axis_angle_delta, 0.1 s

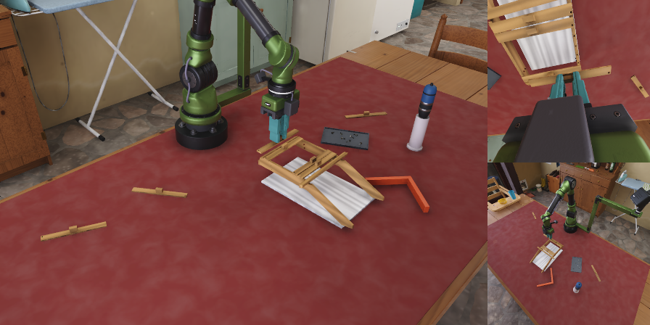R 329 1 152, 0 -1 -100, 3 -100 1, 17. Camera 985 -755 771, -59 56 -58, 69 73 1

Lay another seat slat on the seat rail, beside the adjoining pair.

position: 3.4 3.1 -1.2; rotation: 0.55 -0.48 0.69 0.6; gripper: 1.4
